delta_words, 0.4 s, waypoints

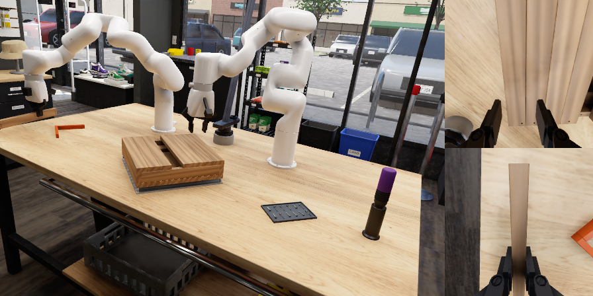R -854 447 1535, 0 100 0, 93 0 -36, 15. L -64 370 1243, -4 100 3, -92 -3 -39, 47. Camera 522, 3 34 94, 100 -9 0

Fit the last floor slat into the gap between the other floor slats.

R right 37 up 55 near 23 tipaway 1 cw 12 tipright 5 close 15 L left 37 up 62 away 12 tipnear 1 cw 7 tipleft 7 open 5
